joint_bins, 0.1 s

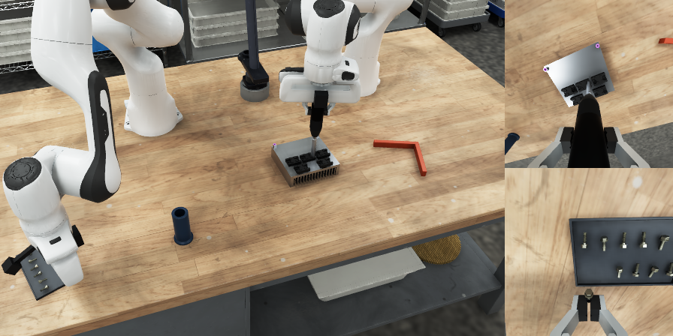R joints -23 34 -5 117 6 29 -141, 581 -637 49, 0 0 -100, -95 -32 0, 3. L joints 18 -1 24 140 0 41 22, 410 38 203, 0 1 -100, 34 94 1, 33. Camera 1307 -427 917, -70 22 -68, 30 95 0

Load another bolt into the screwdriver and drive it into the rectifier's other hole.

135 124 125 130 130 134 146 15 128 126 128 127 129 130 127 0
